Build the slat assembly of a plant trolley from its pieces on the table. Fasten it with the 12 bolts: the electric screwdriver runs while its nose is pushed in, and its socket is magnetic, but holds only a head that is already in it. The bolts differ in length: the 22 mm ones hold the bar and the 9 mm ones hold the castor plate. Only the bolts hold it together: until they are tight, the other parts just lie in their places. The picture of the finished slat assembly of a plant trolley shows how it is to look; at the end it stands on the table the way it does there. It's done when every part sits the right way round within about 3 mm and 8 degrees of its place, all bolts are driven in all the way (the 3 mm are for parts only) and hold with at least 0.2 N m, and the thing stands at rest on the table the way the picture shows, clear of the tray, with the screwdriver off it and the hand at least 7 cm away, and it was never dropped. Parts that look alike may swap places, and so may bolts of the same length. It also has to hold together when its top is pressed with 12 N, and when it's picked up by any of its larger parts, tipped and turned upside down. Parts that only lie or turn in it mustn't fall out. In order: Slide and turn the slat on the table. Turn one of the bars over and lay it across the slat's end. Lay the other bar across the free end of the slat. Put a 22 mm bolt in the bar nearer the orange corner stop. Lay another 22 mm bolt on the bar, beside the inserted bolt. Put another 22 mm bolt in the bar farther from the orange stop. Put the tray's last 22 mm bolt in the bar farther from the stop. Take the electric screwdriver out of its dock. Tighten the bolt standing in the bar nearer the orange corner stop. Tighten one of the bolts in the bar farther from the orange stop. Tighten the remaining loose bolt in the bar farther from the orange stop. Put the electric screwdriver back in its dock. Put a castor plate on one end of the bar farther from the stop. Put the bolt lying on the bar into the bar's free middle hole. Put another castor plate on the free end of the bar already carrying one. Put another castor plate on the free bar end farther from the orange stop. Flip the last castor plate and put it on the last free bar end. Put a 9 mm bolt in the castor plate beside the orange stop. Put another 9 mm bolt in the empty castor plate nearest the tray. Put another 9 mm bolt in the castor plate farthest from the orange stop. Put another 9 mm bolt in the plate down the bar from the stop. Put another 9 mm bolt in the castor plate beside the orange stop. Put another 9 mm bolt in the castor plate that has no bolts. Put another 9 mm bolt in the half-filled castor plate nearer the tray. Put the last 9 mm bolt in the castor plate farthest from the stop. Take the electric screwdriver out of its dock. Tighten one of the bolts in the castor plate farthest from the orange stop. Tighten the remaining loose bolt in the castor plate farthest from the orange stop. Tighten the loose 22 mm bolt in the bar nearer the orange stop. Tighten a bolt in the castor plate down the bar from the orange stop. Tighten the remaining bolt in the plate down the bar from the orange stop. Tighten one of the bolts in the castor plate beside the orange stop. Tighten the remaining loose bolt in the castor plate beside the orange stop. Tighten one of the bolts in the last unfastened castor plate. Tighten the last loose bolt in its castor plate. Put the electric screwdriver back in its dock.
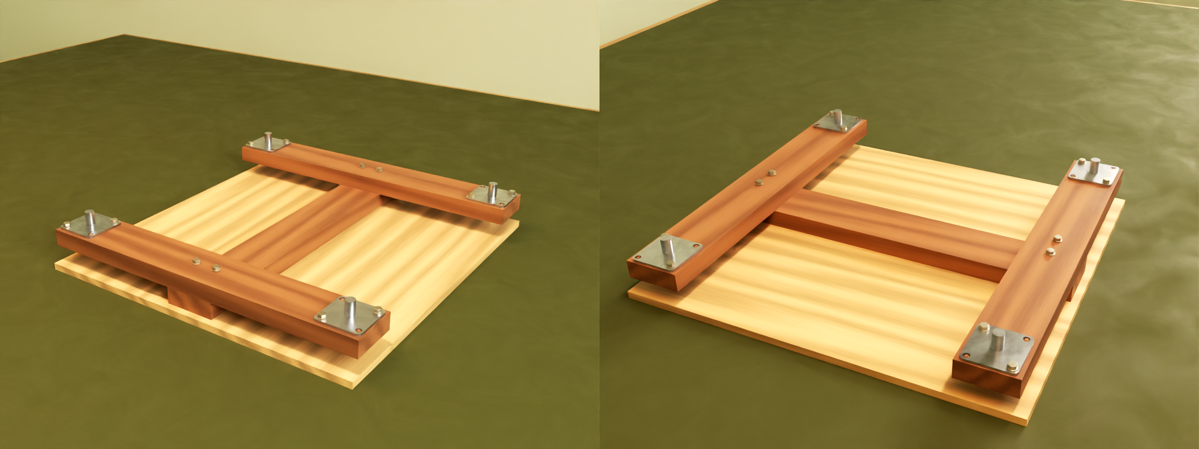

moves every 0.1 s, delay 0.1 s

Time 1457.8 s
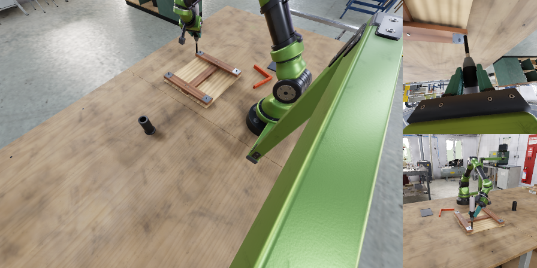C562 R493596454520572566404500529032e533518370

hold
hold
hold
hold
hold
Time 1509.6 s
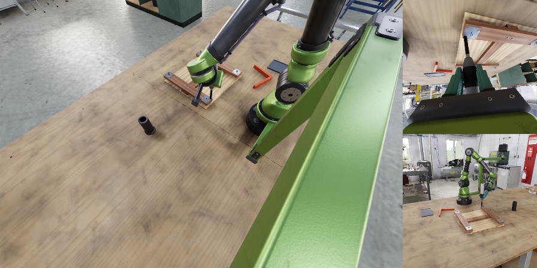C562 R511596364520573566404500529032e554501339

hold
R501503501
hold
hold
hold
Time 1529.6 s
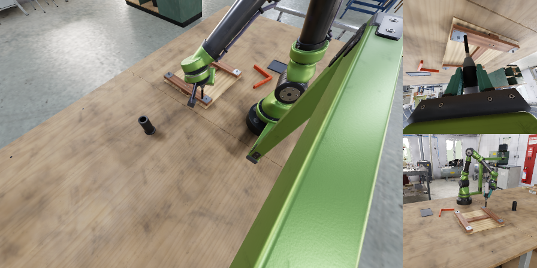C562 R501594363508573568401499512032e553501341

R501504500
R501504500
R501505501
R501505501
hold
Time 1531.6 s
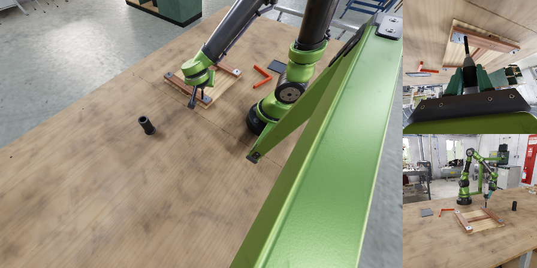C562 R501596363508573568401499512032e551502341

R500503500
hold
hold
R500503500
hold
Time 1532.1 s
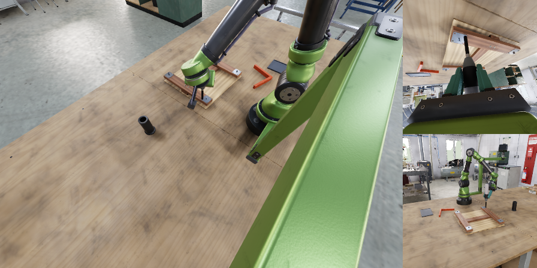C562 R501596363508573568401500512032e551502342

R500503500
hold
hold
R500503500
hold
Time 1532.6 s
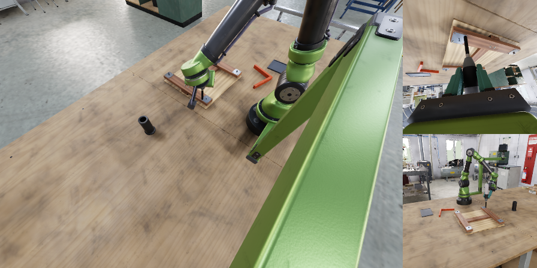C562 R501596363508573568401500512032e551502342

hold
R501503500
hold
hold
hold
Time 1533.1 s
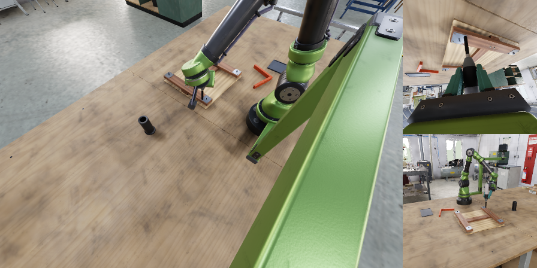C562 R501596363507573568401500511032e551502342

hold
hold
hold
hold
R500504501
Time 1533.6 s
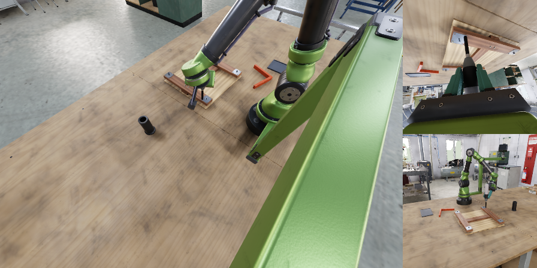C562 R501596363508573568401500512032e551502342

hold
hold
hold
hold
hold
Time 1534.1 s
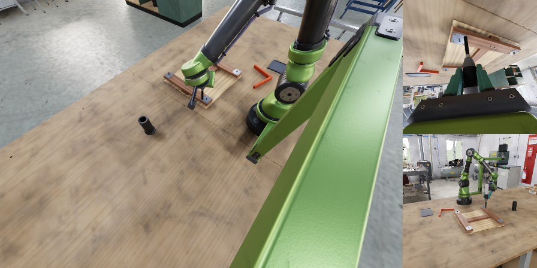C562 R501596363508573568401500512032e551502342

hold
hold
hold
hold
hold
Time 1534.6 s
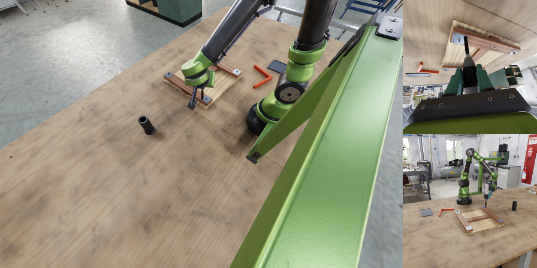C562 R501596363508573568401500512032e551502342

hold
hold
R501502500
R501500500
R501498501499500500500
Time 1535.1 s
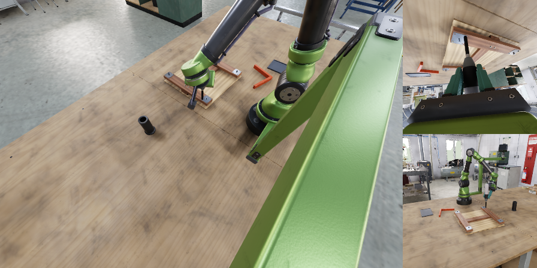C562 R501596363508573568401500512032e551502342

R501498503496500500500
R501498505494500501500
R502499508490501501500
R502499510487500501500
R502500511486500501500
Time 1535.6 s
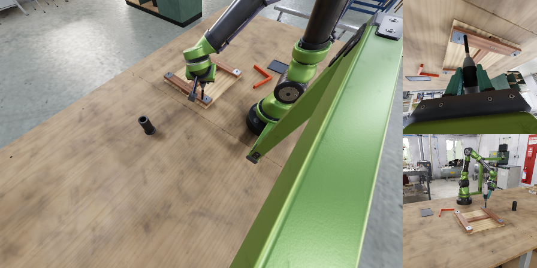C562 R501596366507581558401499513032e557500341

R502500511486500501500
R502501511486500502500
R502502511487500502500
R502503511487500502500
R502503510488500502500
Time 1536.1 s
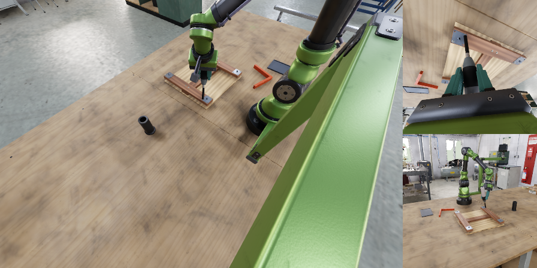C562 R503597372504594534401500512032e563499340

R501502508490500501500
R500500505493500501500
R499496502
R496490499500500500500
R488485497503499498500
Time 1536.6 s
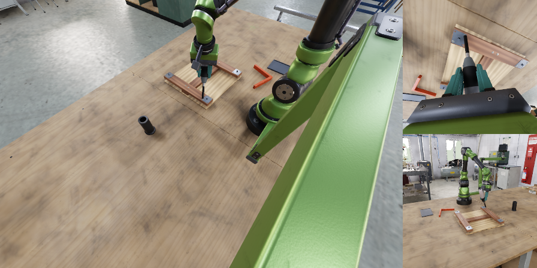C562 R503597375502598521401500512032e563499341

R480482494504499498500
R472479490506498497500
R466478486508497497500
R462479483509497497500
R460481480509497498500
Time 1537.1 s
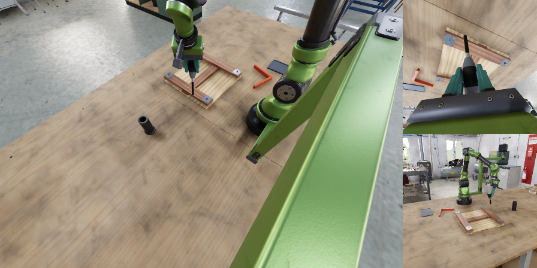C562 R489587370506595531400503509032e557500344

R460483476509497498500
R461485472509497499500
R462488471509497500500
R463489471510497500500
R465491469510496500500
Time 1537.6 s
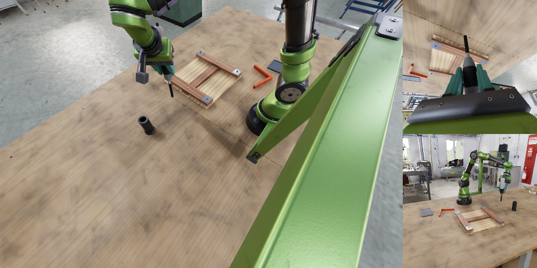C562 R467579356507588547400505505032e539507346

R466494467509496501500
R468497465509496502500
R471499463509496503500
R474501464509496503500
R478503469507497502500e479523476
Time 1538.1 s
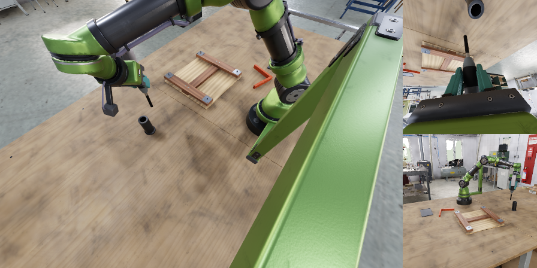C562 R450577336501578562400502498032e521518333

R484506475505498502500
R490507483504498502500
R494506490
R497504496
R499502499
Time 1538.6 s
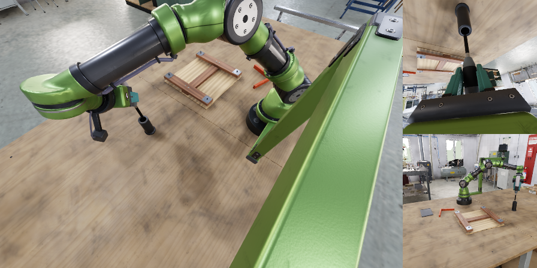C562 R443580326496573568400499495032e514527324

hold
hold
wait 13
R500503499
R500508499
R501515499
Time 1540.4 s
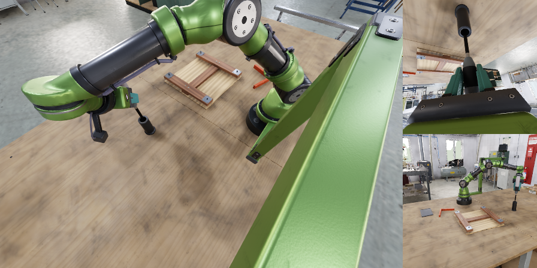C562 R443581326496574568400499495032e513527324

R500521499
R500527499
R500530499
R500528499
R500524499
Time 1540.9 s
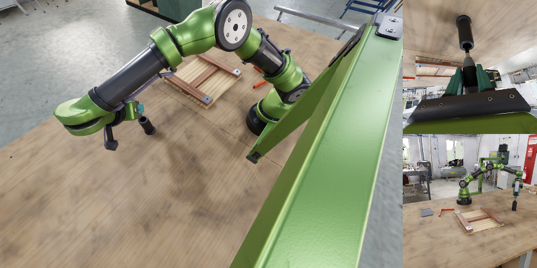C562 R443594326496574568400499495032e510531324

R500518499
R500513500
R500507501
R500504500
R501502500
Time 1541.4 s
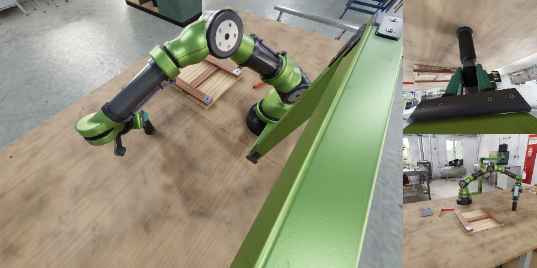C562 R443603326496574568400499495032e508534325

hold
hold
R501501500499500499500
hold
hold
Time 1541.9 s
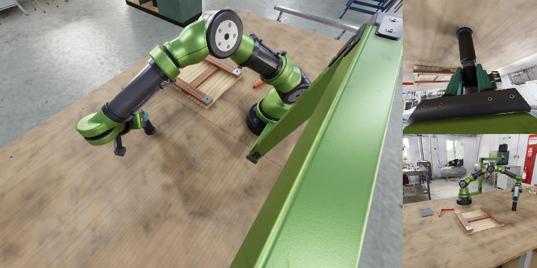C562 R443603326496574567400499495032e508534325

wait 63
R501502500500500499524
hold
hold
R501502500500500500500
hold
hold
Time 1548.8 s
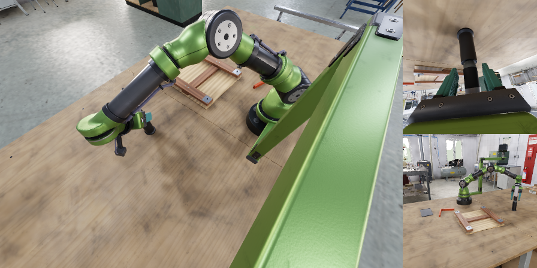C562 R443604326496574567400500495056e508534325

hold
R500499497
R500499493
R500498486
R500496480
R500492476
